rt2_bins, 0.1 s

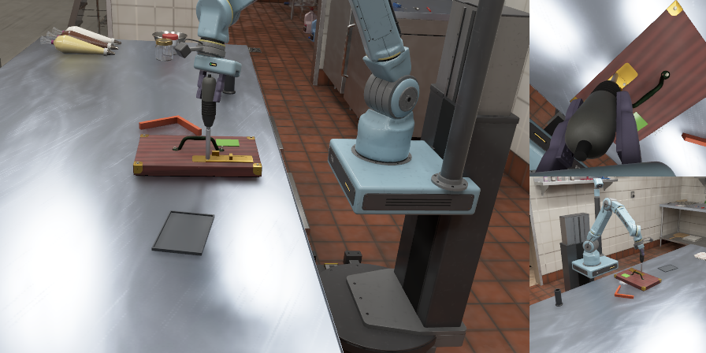R 560 116 200, 17 29 -94, 86 -51 0, 33. Base. Camera 579 1364 586, -13 -89 -43, -99 11 7

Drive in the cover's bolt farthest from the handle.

0 127 128 128 128 126 128 255 128 128 128
